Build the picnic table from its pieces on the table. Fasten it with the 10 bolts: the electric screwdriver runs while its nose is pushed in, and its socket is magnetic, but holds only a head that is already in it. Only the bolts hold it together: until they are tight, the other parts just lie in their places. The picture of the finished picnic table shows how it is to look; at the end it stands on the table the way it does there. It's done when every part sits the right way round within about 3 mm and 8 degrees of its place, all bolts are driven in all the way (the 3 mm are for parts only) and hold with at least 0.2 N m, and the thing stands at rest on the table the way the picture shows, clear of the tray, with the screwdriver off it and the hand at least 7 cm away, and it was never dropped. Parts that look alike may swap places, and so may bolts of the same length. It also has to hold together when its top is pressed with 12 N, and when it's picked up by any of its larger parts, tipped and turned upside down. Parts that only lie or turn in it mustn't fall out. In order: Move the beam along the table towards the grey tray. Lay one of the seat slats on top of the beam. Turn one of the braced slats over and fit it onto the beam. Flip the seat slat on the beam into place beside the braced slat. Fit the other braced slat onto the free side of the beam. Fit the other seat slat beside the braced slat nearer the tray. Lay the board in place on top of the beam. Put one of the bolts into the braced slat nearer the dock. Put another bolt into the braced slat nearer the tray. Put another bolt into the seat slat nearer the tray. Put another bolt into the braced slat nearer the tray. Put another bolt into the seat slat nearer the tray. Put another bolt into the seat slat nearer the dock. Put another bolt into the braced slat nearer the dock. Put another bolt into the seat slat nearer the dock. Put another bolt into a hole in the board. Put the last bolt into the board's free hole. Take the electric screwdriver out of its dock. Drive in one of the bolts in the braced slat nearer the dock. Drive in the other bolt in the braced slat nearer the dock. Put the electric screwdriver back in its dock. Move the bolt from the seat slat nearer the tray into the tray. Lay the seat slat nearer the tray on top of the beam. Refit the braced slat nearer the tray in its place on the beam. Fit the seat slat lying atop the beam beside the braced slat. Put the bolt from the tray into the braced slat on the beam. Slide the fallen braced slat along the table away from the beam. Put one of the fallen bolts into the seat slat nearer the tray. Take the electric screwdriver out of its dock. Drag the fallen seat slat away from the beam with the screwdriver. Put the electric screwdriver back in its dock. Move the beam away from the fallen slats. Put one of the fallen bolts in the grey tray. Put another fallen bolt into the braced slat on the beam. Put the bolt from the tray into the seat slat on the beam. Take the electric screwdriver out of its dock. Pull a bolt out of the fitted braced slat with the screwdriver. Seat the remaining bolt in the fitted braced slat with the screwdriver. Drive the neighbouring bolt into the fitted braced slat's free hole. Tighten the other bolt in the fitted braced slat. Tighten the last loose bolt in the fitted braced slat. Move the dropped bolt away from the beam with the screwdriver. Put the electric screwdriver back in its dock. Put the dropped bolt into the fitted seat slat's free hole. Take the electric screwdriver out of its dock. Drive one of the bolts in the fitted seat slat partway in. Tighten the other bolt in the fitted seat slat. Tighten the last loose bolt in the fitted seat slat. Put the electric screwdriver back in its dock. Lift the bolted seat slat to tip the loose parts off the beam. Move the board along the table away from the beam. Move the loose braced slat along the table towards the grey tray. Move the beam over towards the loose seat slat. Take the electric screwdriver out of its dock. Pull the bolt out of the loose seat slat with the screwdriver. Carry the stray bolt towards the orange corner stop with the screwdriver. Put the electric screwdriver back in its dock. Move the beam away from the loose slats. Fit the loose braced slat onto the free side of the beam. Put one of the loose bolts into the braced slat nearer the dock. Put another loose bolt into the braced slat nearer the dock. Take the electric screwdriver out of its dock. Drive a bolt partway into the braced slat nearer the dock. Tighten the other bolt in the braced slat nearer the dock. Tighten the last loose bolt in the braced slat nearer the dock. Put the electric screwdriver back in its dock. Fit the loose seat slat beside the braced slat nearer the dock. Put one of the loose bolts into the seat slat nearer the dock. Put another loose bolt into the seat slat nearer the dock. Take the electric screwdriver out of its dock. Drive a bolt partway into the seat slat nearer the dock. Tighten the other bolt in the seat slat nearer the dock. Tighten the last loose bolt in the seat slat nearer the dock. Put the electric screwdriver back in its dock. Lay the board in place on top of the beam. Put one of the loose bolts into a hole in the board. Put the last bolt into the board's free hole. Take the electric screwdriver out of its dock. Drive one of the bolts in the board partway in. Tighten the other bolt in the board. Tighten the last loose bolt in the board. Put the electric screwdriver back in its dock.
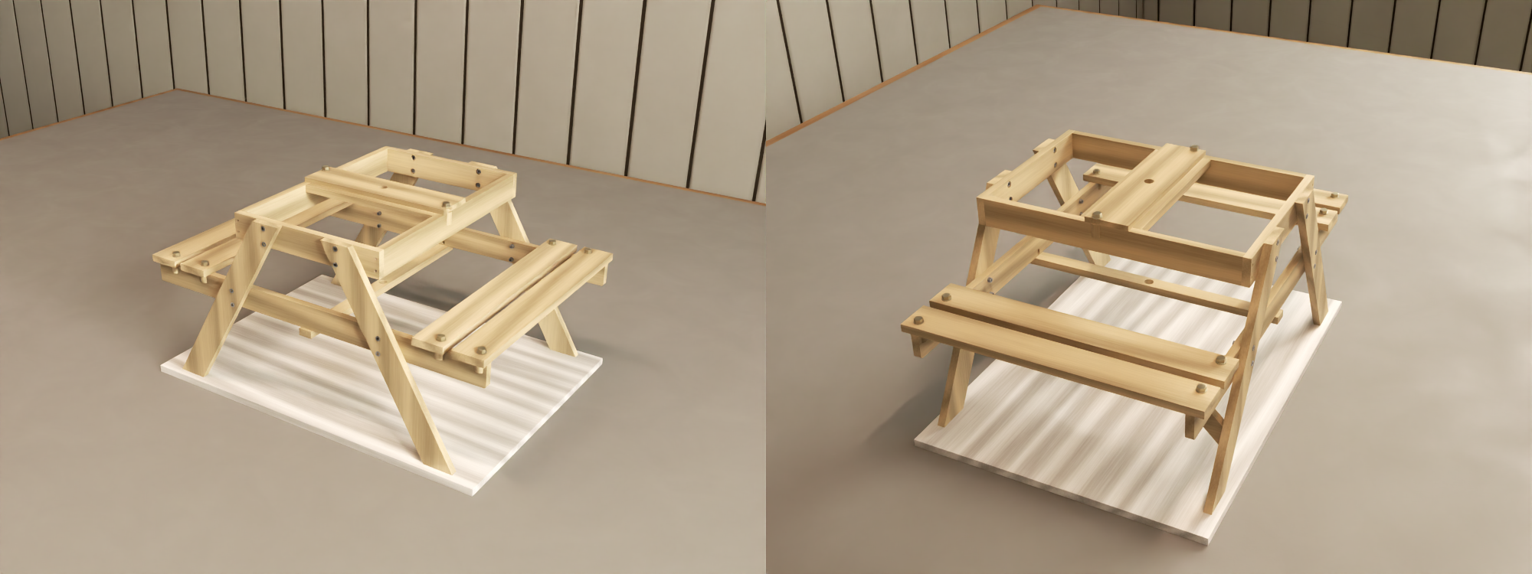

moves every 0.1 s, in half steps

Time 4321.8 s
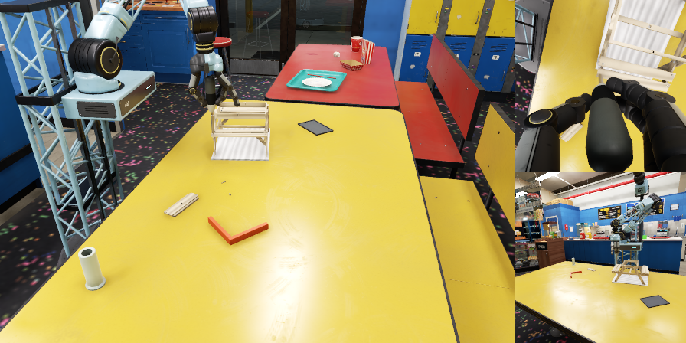C530 R455618597503600502599497512025t500478675i530517678m500527678r470595676e404497687

R500500500
hold
hold
hold
hold
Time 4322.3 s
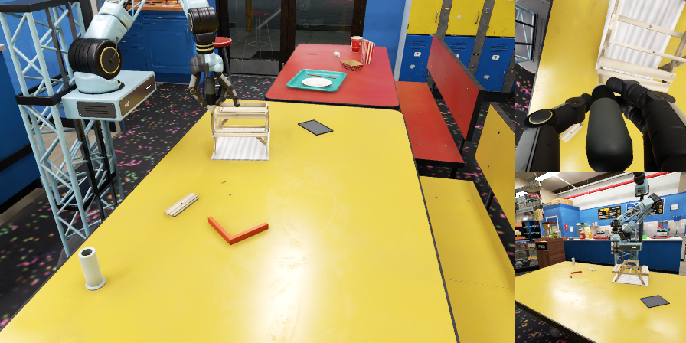C530 R455618597503600502599497512025t500478675i530517678m500527678r470595676e404497687

hold
hold
hold
hold
hold
hold
hold
hold
hold
hold
hold
hold
hold
hold
hold
R500500500
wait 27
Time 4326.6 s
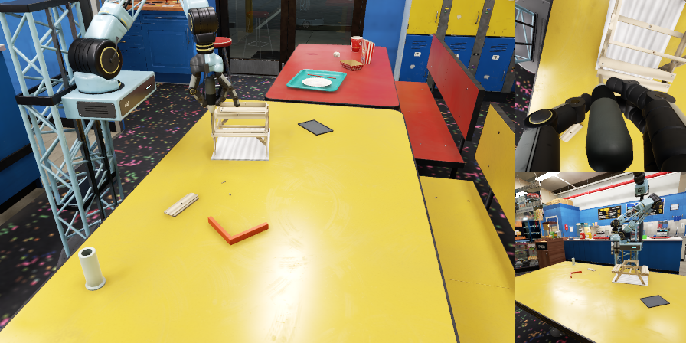C530 R455618597503600502599497512025t500478675i530517678m500527678r470595676e404497687

hold
R500500500
R500502500
R500506500
R498508499
R498510499
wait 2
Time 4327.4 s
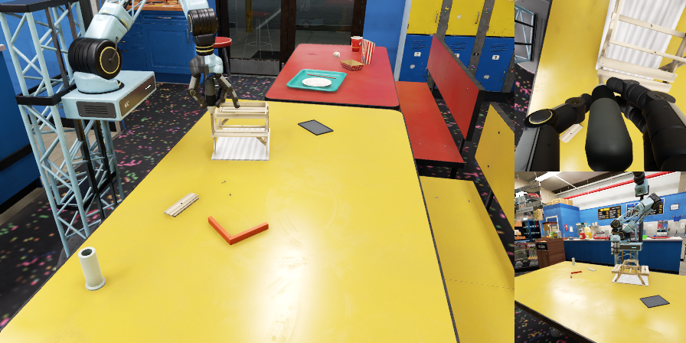C530 R455619597503600502599497512025t500478675i530517678m500527678r470595676e404497686

hold
hold
hold
hold
hold
